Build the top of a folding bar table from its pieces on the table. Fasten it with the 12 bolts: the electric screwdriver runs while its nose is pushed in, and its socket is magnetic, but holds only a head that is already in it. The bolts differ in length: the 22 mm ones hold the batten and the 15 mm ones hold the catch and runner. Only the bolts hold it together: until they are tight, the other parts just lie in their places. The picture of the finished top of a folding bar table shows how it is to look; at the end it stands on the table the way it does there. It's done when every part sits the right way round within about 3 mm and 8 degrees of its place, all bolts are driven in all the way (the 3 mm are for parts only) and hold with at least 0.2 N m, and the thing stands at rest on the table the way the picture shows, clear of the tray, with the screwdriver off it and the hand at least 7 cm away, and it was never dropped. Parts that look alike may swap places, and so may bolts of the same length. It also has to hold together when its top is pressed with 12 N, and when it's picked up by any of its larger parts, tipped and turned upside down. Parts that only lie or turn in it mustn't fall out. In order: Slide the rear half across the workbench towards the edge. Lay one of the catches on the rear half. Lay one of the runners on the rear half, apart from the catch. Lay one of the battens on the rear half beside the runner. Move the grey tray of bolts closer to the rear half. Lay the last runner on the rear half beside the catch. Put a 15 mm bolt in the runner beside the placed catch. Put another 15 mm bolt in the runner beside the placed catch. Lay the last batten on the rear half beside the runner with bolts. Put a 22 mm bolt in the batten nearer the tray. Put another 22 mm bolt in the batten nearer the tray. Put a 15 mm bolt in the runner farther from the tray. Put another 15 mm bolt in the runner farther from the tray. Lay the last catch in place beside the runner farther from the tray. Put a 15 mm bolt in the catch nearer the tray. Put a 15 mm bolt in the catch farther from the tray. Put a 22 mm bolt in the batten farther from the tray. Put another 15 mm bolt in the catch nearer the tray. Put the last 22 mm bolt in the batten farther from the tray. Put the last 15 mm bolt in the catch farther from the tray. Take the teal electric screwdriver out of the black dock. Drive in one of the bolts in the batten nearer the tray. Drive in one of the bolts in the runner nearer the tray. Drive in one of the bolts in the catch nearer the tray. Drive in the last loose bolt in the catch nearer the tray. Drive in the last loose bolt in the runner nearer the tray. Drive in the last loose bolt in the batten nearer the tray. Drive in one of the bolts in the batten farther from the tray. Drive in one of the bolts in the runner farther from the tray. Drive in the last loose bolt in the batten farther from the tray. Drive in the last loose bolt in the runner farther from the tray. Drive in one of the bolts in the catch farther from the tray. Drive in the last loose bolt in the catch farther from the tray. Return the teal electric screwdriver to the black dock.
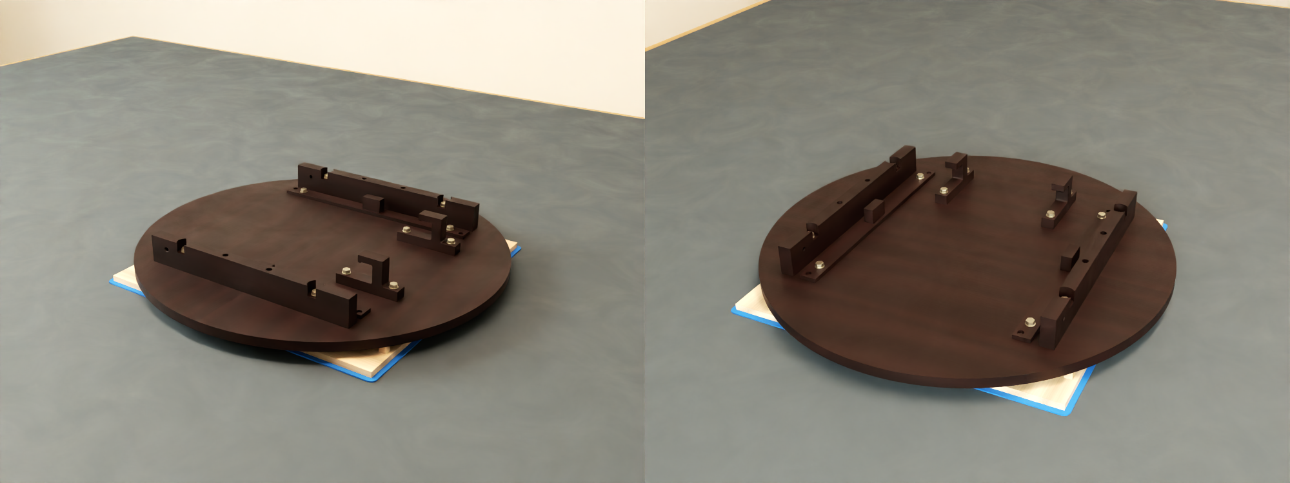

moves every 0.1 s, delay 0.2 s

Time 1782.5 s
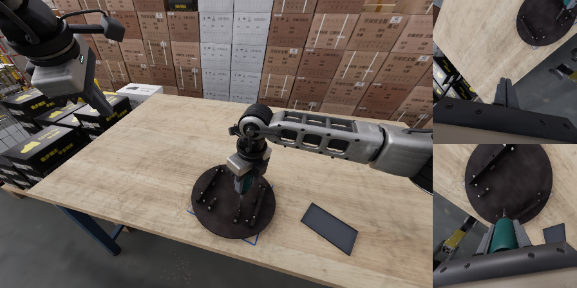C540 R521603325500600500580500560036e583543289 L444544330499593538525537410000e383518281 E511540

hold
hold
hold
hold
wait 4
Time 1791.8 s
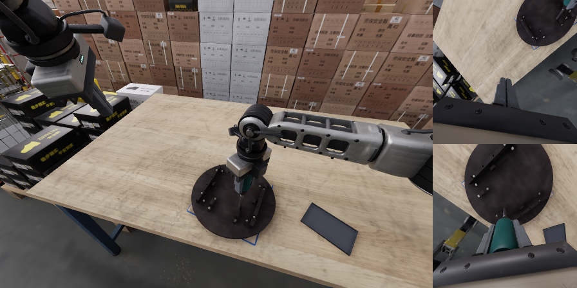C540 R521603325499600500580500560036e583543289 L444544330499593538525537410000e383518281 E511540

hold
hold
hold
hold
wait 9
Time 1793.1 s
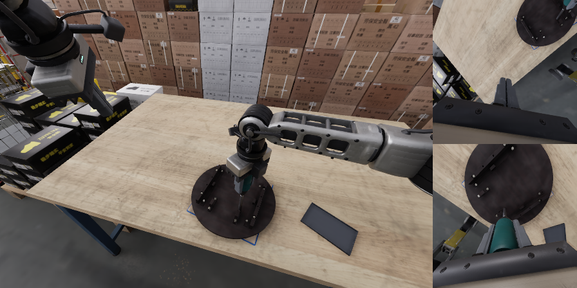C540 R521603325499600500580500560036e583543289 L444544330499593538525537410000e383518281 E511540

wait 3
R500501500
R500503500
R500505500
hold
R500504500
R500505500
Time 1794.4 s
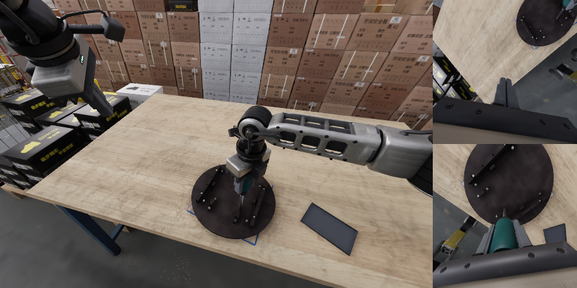C540 R521604325500600500580500560036e583544289 L444544330499593538525537410000e383519281 E511540

hold
R500505500
hold
R500505500
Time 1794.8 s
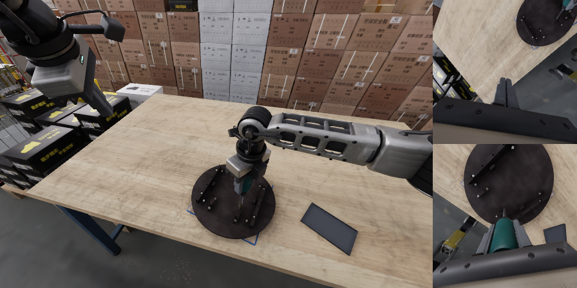C540 R521604325500600500580500560036e583544289 L444544330499593538525537410000e383519281 E511540

hold
R500505500
hold
hold
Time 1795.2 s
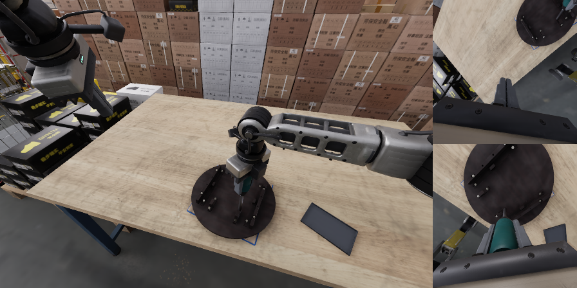C540 R521604325500600500580500560036e583544289 L444544330499593538525537410000e383519281 E511540

R500505500
hold
R500506500
hold
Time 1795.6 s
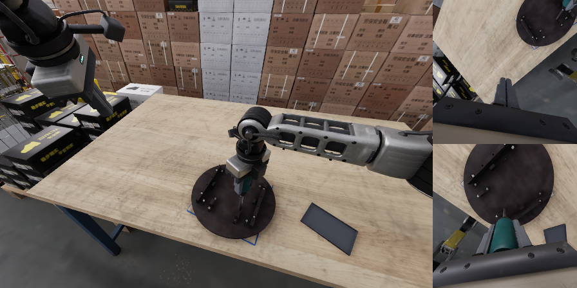C540 R521604325500600500580500560036e583544289 L444544330499593538525537410000e383519281 E511540

hold
hold
hold
hold
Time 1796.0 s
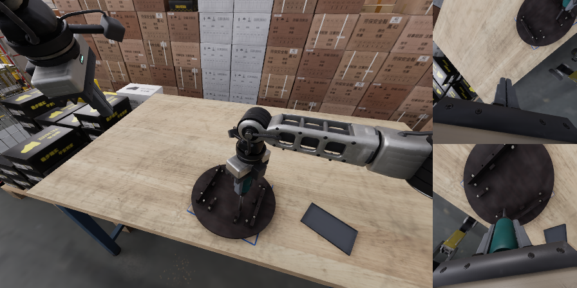C540 R521605325500600500580500560036e583544289 L444544330499593538525537410000e383519281 E511540

R500506500
hold
hold
hold
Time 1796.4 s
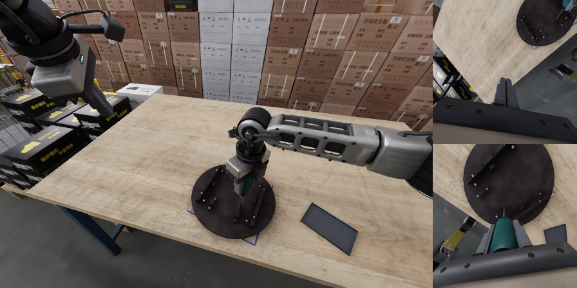C540 R521605325500600500580500560036e583544289 L444544330499593538525537410000e383519281 E511540

hold
hold
R501506500
hold
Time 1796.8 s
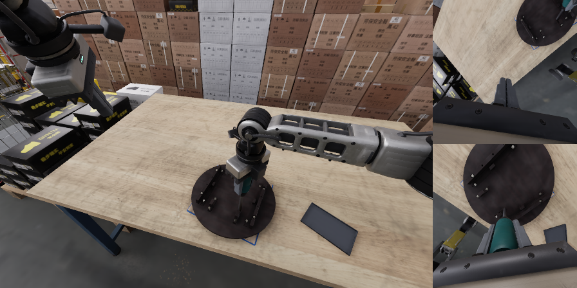C540 R521605325500600500580500560036e583544289 L444544330499593538525537410000e383519281 E511540

hold
hold
hold
R500506500
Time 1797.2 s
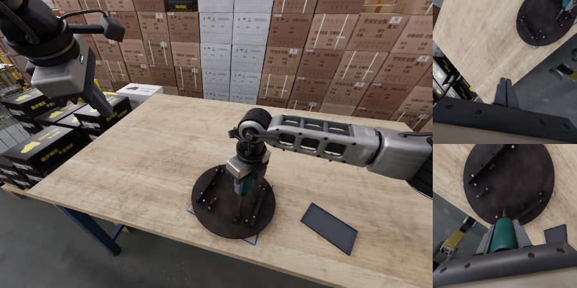C540 R521605325499600500580501560036e583544289 L444544330499593538525537410000e383519281 E511540

hold
hold
hold
hold
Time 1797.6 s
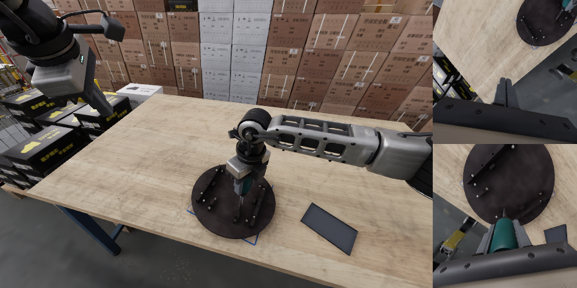C540 R521605325500600500580500560036e583544289 L444544330499593538525537410000e383519281 E511540

hold
hold
R500506500
hold
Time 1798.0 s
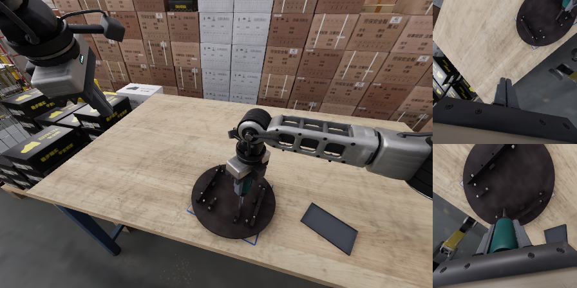C540 R521605325500600500580500560036e583544289 L444544330499593538525537410000e383519281 E511540

hold
hold
hold
hold
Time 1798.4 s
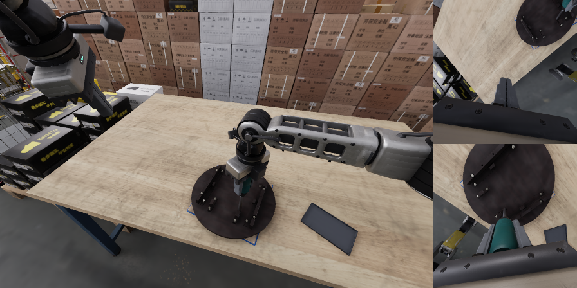C540 R521606325500600500580500560036e583544289 L444544330499593538525537410000e383519281 E511540

hold
hold
hold
hold
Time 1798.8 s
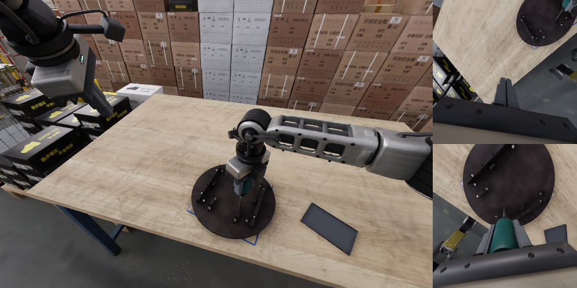C540 R521606325500600500580500560036e583544289 L444544330499593538525537410000e383519281 E511540

hold
hold
Re501514498
hold
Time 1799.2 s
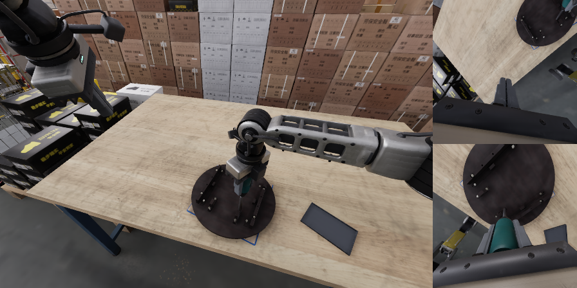C540 R521606325500600500580500560036e583544289 L444544330499593538525537410000e383519281 E511540

hold
hold
hold
hold
